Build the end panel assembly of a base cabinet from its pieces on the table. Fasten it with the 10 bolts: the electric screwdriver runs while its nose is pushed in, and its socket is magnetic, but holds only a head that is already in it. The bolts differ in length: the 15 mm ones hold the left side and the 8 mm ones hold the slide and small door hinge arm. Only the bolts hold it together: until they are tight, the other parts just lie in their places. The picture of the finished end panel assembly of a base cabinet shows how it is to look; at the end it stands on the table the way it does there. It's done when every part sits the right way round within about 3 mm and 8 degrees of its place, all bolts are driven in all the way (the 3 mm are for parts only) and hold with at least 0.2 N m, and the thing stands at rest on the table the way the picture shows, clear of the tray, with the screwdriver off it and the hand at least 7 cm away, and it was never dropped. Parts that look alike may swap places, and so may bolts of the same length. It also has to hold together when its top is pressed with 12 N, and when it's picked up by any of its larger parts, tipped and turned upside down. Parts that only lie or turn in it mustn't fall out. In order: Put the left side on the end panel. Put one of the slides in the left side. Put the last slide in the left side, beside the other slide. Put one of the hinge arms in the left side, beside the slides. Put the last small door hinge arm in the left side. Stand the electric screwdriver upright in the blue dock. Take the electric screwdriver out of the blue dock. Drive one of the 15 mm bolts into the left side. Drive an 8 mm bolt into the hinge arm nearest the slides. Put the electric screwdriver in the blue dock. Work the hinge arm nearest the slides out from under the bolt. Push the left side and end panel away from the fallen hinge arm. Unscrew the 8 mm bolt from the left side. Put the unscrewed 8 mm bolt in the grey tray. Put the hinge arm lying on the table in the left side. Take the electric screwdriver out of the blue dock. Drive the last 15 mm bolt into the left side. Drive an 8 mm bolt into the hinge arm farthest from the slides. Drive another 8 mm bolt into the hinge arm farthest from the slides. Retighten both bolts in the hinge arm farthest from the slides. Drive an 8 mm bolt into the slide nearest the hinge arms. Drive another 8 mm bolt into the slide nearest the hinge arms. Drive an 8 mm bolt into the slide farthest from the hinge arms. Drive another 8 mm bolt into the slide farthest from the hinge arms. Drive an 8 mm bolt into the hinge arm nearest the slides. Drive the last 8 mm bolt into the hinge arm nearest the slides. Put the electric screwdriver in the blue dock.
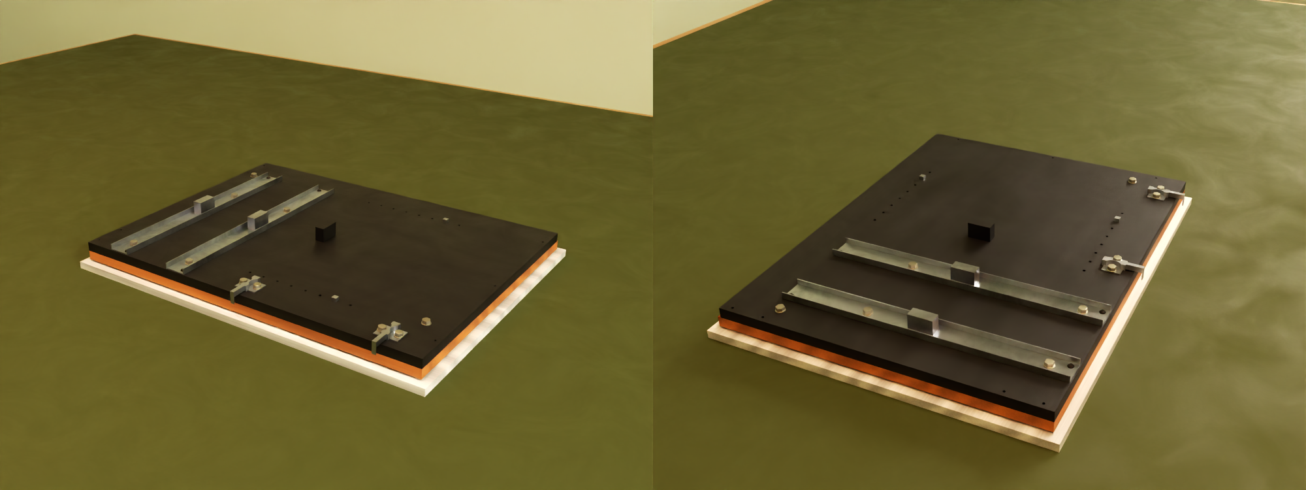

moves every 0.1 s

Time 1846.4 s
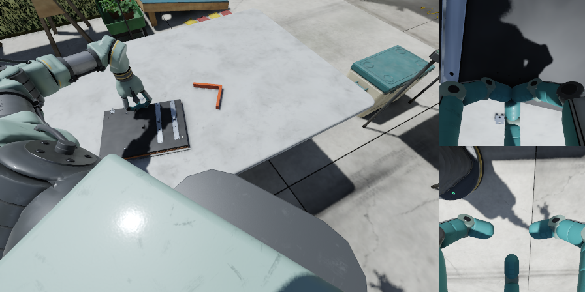C558 R619586269500600500600500493043t500470633i526515633m475514633e636522200 L419646387501600498449499414000t500507632i508496631m493497632e390570325 E530559

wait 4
L501498498
L501497498
L501496498
L500496499
L500496499i498502498
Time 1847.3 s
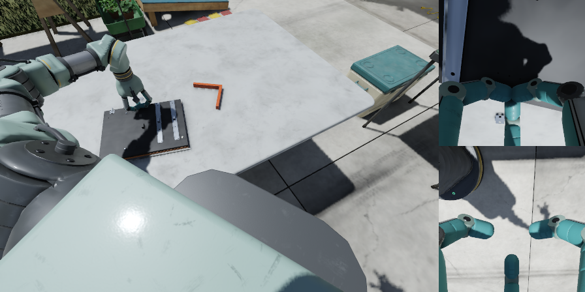C558 R619586269500600500600500493043t500470633i526515633m475514633e636522200 L419646387501600498449499414000t500507632i508496631m493497632e390569325 E530559

hold
hold
hold
hold
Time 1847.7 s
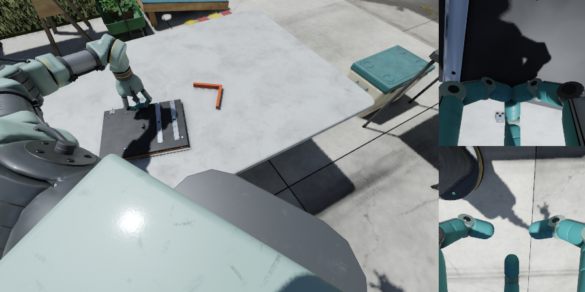C558 R619586269500600500600500493043t500470633i526515633m475514633e636522200 L419645387501600498449499414000t500507632i508496631m493497632e390569325 E530559

hold
hold
hold
hold
hold
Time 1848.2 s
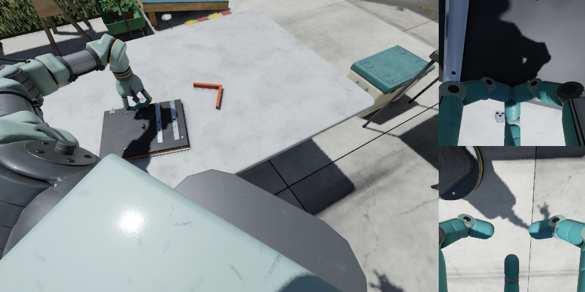C558 R619586269500600500600500493043t500470633i526515633m475514633e636522200 L419645387501600498449499414000t500507632i508496632m493497632e390569325 E530559

hold
L500498499
L500496499
L500495499
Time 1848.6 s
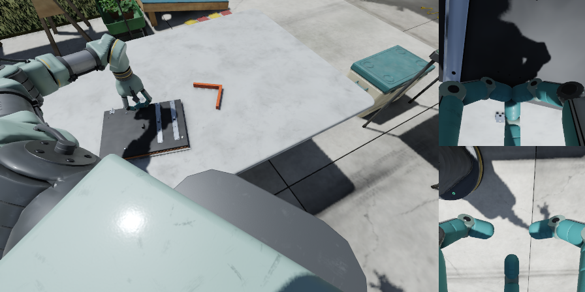C558 R619586269500600500600500493043t500470633i526515633m475514633e636522200 L419645387501600498449499414000t500507632i508496632m493497632e390569325 E530559

L501494499
L501494499
hold
hold
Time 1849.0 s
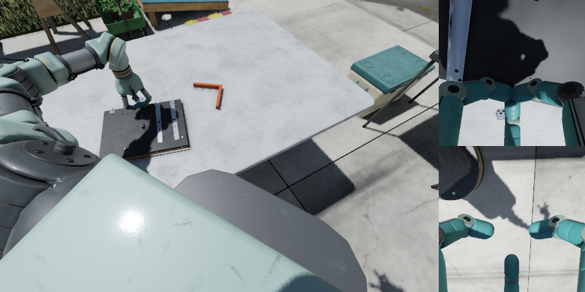C558 R619586269500600500600500493043t500470633i526515633m475514633e636522200 L419644387501600498449499414000t500507632i508496632m493497632e390569325 E530559

L500498498
hold
hold
hold
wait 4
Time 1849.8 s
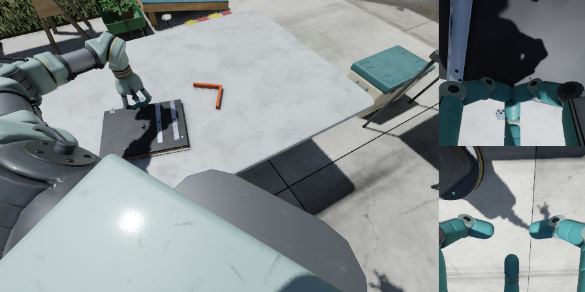C558 R619586269500600500600500493043t500470633i526515633m475514633e636522200 L419644387501600498449499414000t500507632i508496632m493497632e389568325 E530559

hold
hold
hold
hold
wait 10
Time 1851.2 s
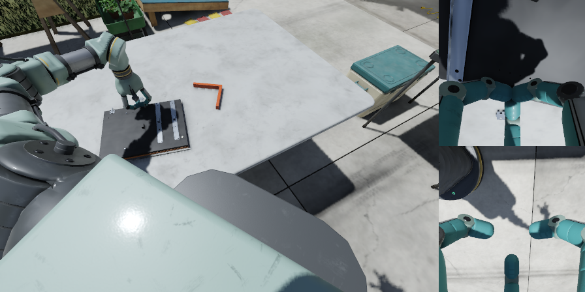C558 R619586269500600500600500493043t500470633i526515633m475514633e636522200 L419644387501600498449499414000t500507632i508496631m493497632e389568325 E530559

hold
Li498501499
hold
hold
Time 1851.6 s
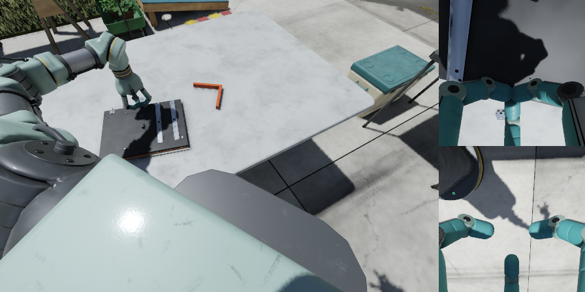C558 R619586269500600500600500493043t500470633i526515633m475514633e636522200 L419644387501600498449499414000t500507632i508496632m493497632e389568325 E530559

hold
hold
hold
hold
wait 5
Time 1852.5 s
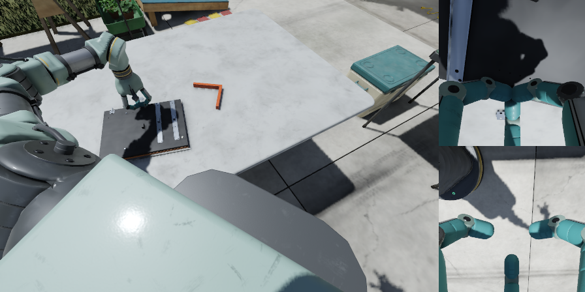C558 R619586269500600500600500493043t500470633i526515633m475514633e636522200 L419644387501600498449499414000t500507632i508496632m493497632e389568325 E530559

hold
hold
hold
hold
hold
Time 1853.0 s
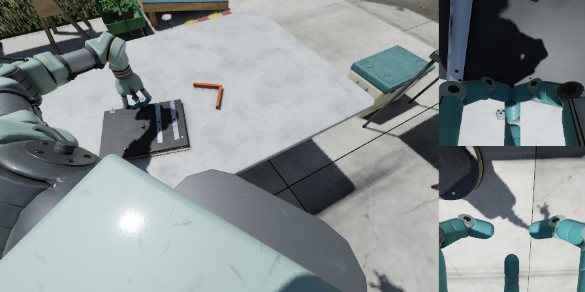C558 R619586269500600500600500493043t500470633i526515633m475514633e636522200 L419644387501600498449499414000t500507632i508496632m493497632e389568325 E530559

hold
hold
hold
hold
hold
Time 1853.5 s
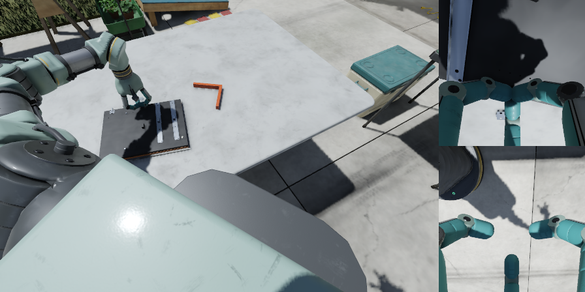C558 R619586269500600500600500493043t500470633i526515633m475514633e636522200 L419644387501600498449499414000t500507632i508496632m493497632e389568325 E530559

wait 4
Lt500497498
hold
hold
Li497502498
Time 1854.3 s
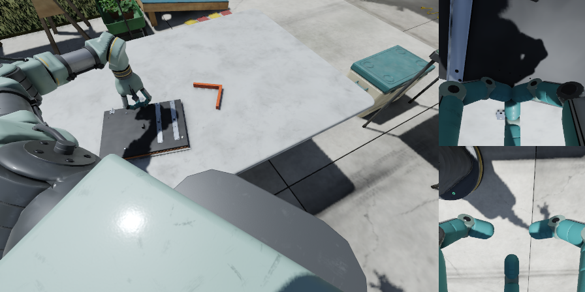C558 R619586269500600500600500493043t500470633i526515633m475514633e636522200 L419644387501600498449499414000t500507632i508496632m493497632e389568325 E530559

hold
hold
hold
hold
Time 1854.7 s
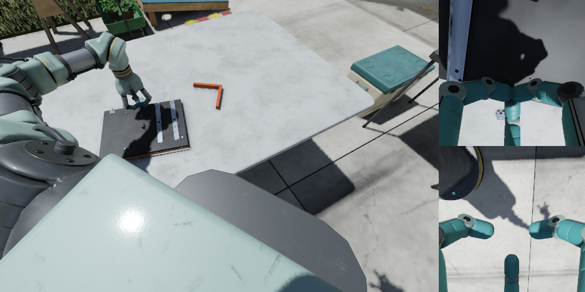C558 R619586269500600500600500493043t500470633i526515633m475514633e636522200 L419644387501600498449499414000t500507632i508496632m493497632e389568325 E530559

hold
hold
hold
hold
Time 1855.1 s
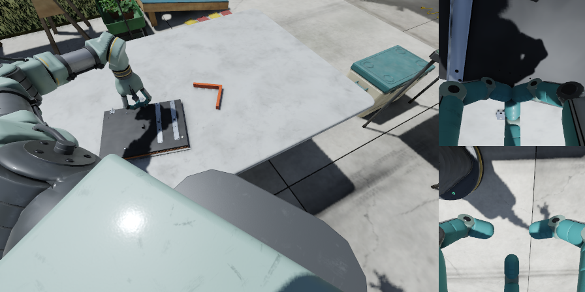C558 R619586269500600500600500493043t500470633i526515633m475514633e636522200 L419644387501600498449499414000t500507632i508496632m493497632e389568325 E530559

hold
L500498499
L500496499
L499493499
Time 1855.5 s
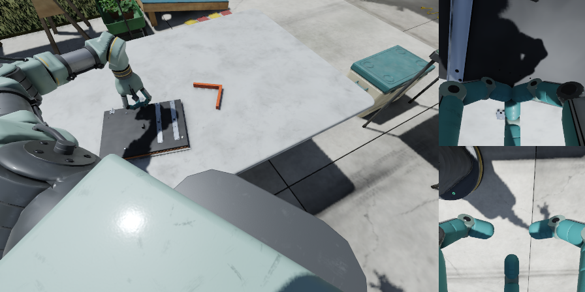C558 R619586269500600500600500493043t500470633i526515633m475514633e636522200 L419644387501600498449499414000t500507632i508496632m493497632e389568325 E530559

L499489499
L498486498
L495484496500501500500
L490484492500502500500
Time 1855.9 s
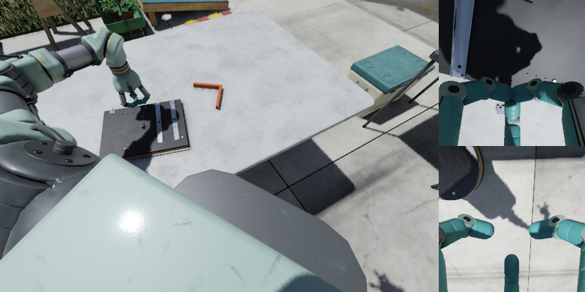C558 R619586269500600500600500493043t500470633i526515633m475514633e636522200 L418640386500600498449499414000t500507632i508496632m493497632e389567325 E530559

L483485487500503500500
L476488481500505500500
L467492476500506500500
L461496471500508500500
